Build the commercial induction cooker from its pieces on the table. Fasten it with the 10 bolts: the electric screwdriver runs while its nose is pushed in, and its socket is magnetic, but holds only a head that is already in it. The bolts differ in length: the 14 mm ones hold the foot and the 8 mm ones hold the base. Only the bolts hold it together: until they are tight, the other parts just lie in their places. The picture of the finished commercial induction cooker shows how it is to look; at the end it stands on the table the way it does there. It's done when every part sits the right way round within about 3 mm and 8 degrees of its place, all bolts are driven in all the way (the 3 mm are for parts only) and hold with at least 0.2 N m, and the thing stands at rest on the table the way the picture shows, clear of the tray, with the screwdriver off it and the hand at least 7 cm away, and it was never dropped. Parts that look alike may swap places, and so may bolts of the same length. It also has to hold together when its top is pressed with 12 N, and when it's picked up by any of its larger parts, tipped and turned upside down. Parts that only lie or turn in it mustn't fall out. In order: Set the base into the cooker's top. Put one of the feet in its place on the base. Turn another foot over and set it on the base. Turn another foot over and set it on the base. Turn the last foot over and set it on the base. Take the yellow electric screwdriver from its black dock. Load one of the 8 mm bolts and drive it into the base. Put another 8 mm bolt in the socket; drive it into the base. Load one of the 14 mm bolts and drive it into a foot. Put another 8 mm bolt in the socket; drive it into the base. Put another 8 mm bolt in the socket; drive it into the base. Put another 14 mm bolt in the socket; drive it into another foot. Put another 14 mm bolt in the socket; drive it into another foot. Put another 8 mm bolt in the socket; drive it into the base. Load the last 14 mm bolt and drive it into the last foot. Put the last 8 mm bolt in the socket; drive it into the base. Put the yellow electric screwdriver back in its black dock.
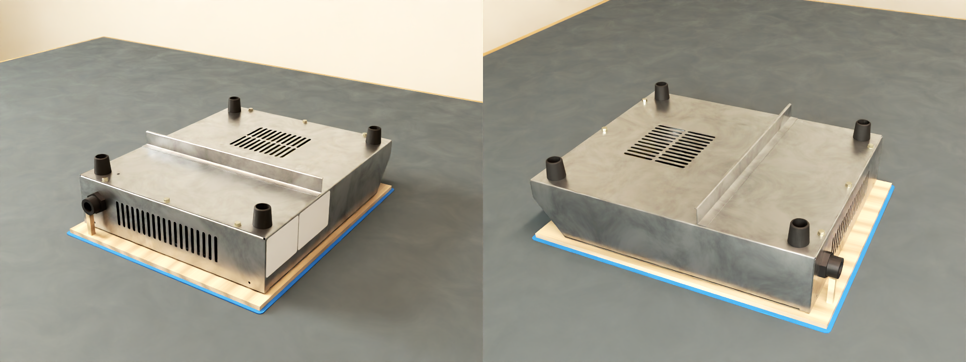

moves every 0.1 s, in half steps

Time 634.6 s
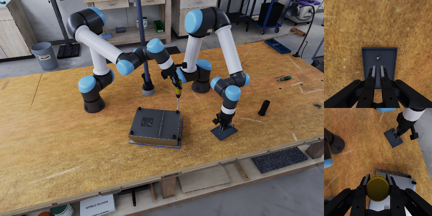C543 R523676487547588503505501400036 L590736455500600501448499586008

hold
hold
hold
hold
hold
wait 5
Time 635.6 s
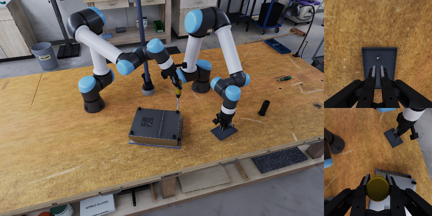C543 R523676487547588503505501400036 L590736455500600501448499586008

hold
hold
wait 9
L500500500500504500500
L500500500499514498500
L500500500500526497500
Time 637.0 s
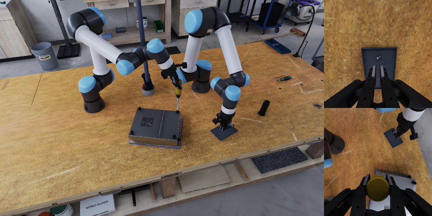C543 R523676487547588503505501400036 L590737455501600501453500588008

L500500500500538497500
L499500498502548499500
L497500500500552497500
L497500500500554497500
L497500500500556497500
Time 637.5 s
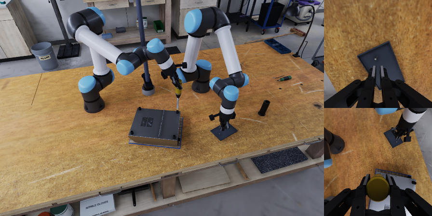C543 R523676487547588503505501400036 L589737455503600501495499600008

L499500498500556497500
L499500498500556497500
L497500500499554498500
L497500500498554497500
L497498500498556497500
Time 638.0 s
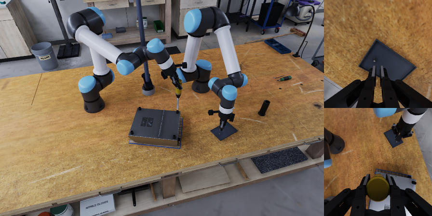C543 R523676487547588503505501400036 L589737455505600498546499589008

L497498500499556498500
L497500500499554498500
L497500500498554497500
L497500500496556498500
L499500498497556500500
